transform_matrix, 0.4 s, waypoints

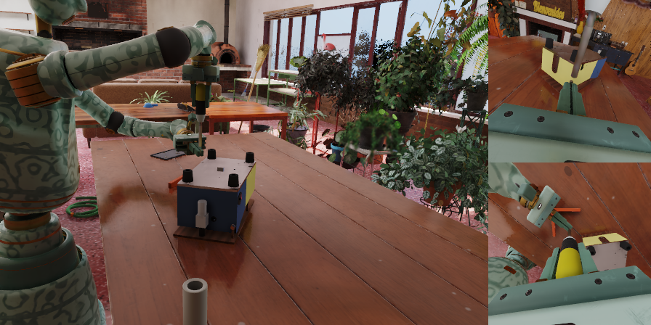R 537 -60 289, 0 1 -100, 85 -53 -1, 33. L 537 -48 120, 8 -99 -15, -100 -8 1, 2. Base. Camera 182 -1217 459, 39 87 -29, 92 -40 4
right matrix: 0.528 0.849 -0.002 0.537 0.849 -0.528 0.014 -0.060 0.011 -0.009 -1.000 0.289; gripper: 0.033
left matrix: 0.020 -0.996 0.082 0.537 -0.149 -0.084 -0.985 -0.048 0.989 0.007 -0.150 0.120; gripper: 0.002
base: 0.000 0.000 0.000

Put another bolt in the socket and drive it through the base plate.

right matrix: 0.528 0.849 0.006 0.538 0.849 -0.528 0.008 -0.061 0.009 0.001 -1.000 0.280; gripper: 0.022
left matrix: 0.019 -0.996 0.082 0.536 -0.149 -0.084 -0.985 -0.048 0.989 0.007 -0.150 0.121; gripper: 0.000
